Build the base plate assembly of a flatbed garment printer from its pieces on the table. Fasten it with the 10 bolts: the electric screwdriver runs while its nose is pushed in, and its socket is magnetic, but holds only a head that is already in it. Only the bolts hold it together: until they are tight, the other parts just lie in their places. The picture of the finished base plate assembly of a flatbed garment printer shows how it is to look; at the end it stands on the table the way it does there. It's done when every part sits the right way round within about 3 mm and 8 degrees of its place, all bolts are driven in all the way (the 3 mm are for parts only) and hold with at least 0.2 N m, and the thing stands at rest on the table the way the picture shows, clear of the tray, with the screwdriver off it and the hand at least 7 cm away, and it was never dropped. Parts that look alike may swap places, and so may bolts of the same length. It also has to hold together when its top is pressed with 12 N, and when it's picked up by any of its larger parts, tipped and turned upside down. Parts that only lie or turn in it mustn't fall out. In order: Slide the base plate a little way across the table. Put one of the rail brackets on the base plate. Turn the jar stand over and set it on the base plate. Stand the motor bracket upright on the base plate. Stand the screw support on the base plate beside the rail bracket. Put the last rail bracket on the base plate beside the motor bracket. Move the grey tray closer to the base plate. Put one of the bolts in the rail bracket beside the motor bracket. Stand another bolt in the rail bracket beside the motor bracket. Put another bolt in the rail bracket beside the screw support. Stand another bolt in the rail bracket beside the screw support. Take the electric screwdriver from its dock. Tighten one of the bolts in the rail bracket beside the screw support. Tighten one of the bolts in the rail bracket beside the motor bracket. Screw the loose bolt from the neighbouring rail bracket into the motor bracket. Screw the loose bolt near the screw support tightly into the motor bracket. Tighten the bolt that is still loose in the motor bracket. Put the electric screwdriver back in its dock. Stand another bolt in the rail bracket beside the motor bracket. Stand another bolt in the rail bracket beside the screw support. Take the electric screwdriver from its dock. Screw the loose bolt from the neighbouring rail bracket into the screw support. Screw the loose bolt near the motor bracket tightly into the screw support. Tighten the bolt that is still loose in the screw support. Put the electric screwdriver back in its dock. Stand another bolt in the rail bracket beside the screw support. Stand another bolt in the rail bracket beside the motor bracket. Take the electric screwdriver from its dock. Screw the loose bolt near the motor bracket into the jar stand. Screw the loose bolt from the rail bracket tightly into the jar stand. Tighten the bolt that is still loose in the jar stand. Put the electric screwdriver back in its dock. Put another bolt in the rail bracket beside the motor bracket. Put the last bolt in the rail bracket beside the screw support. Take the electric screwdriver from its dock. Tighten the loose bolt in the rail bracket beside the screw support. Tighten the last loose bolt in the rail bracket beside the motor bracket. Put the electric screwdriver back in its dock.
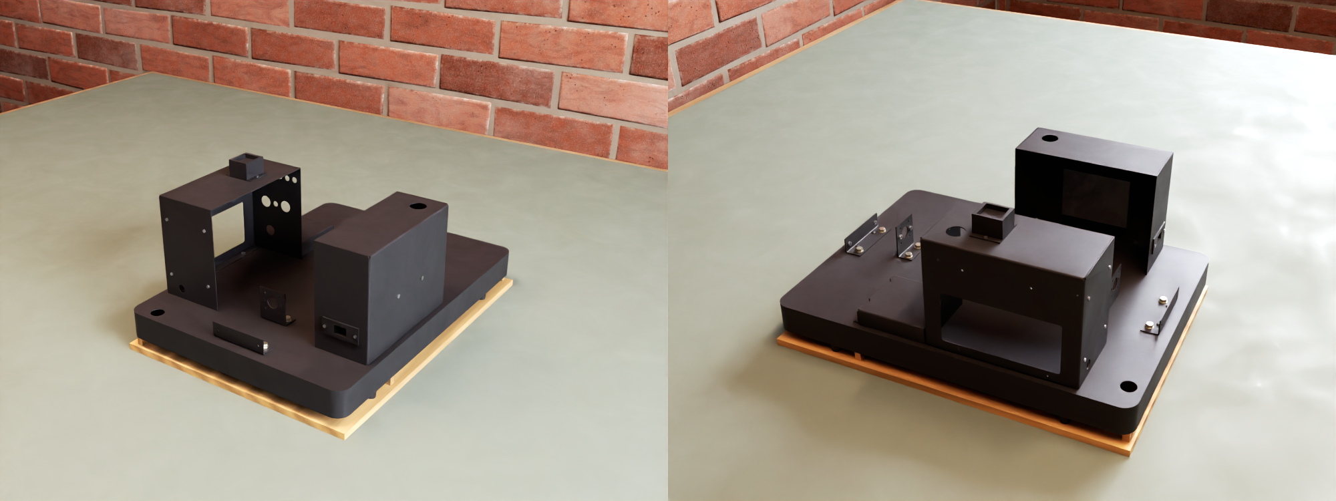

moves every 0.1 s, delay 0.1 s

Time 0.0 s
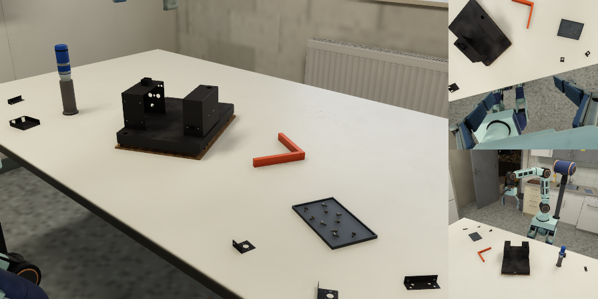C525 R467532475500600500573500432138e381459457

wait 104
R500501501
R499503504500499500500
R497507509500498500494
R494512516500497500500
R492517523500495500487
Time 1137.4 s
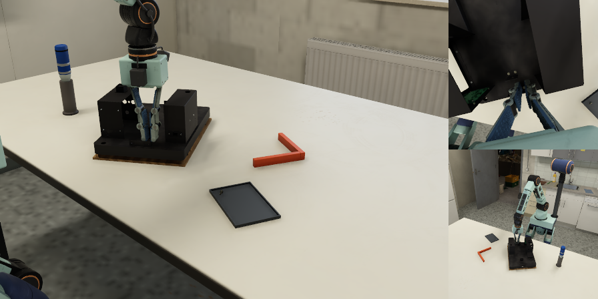C525 R459609511501600499598499483010e415470478

R500482500
R501476500
R500470500
R501467499500501500500
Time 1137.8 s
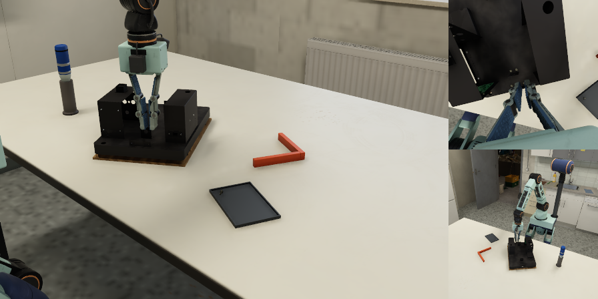C525 R459599511500600499598499483010e410466475

R504468495500504500500
R509473490500508500500
R517482486500515500500
R522493482500521501500
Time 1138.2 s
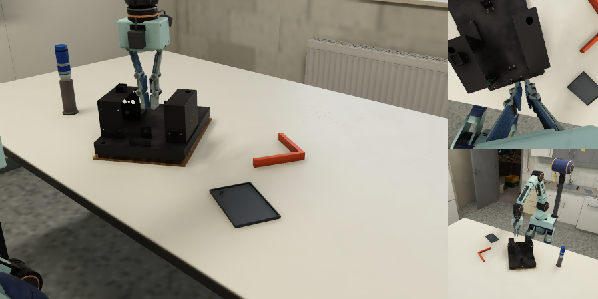C525 R464587506501600500594499466010e405463470

R528504476500527501500
R532512472500531500500
R533519471500532499500
R531523471500531499500
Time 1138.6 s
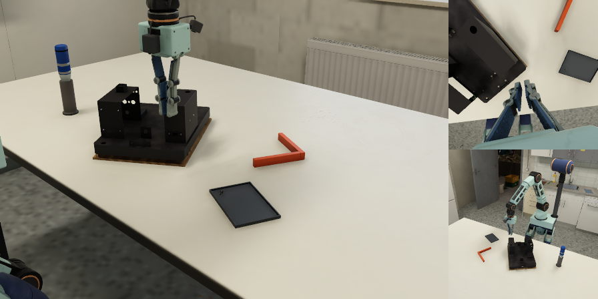C525 R478593494500600500569500427010e413467471

R531524470500531500500
R532524470500531499504
R531525470500530499500
R530525470500530499500
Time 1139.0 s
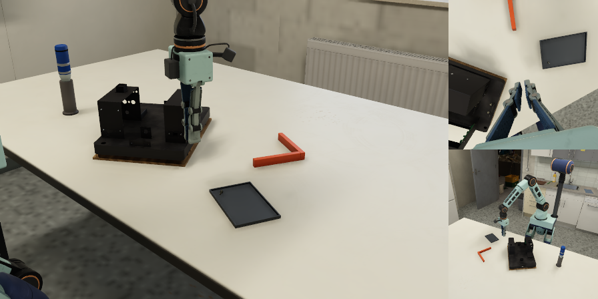C525 R492604481499600500529500404014e425475471

R530525470500530499497
R528524472500529499500
R524520475500525499500
R519514481499520499500
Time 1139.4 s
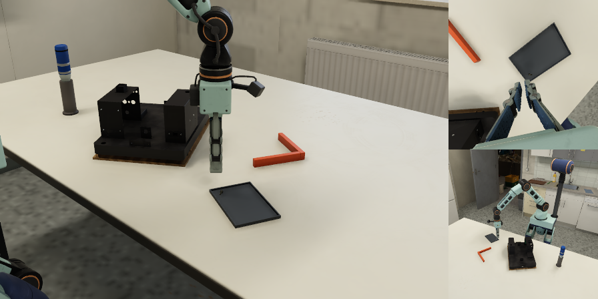C525 R503614469499600500488500401011e436485471

R513509487499514499500
R507506492500508499500
R503502496
hold
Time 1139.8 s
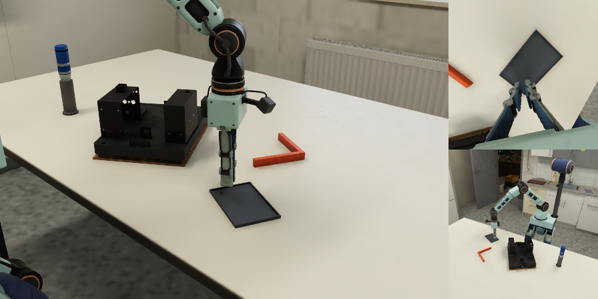C525 R506616466500600500477500403011e440488470

hold
hold
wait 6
R499501500
R497502499
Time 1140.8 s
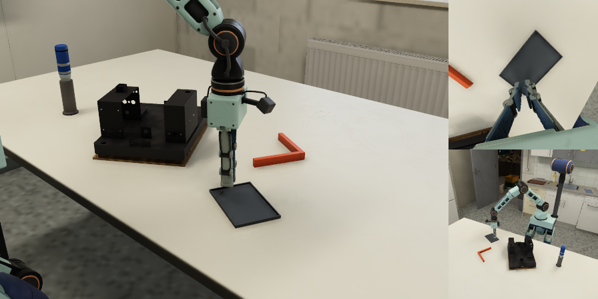C525 R506616466500600500477500403011e439488470

R494504499
R491506499
R489508500
R491508500
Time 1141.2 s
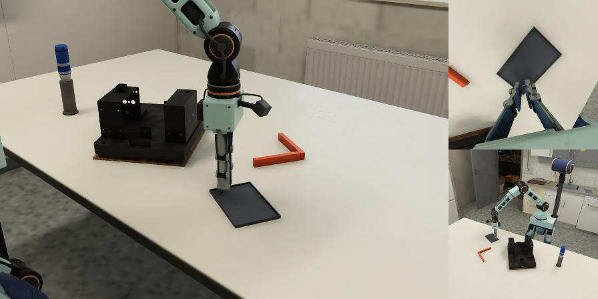C525 R503618466500600500477500403011e439488470

R493507500
R497505500
R498503500
hold
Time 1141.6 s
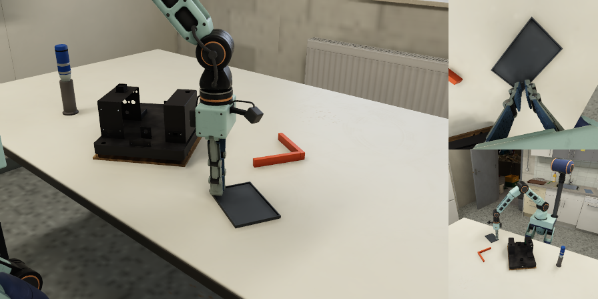C525 R500620466501600500477500403011e439488470

hold
hold
hold
hold
hold
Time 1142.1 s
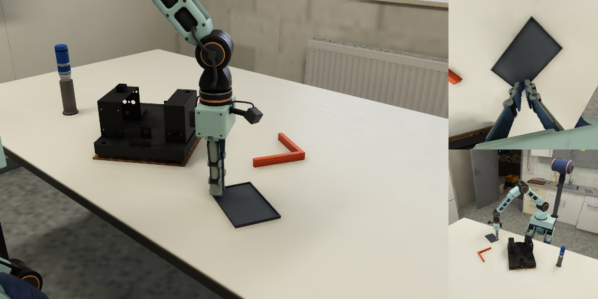C525 R500620466501600500477500403011e439488470

R500501499
R502501499
R505501498
R507502498
R507502498
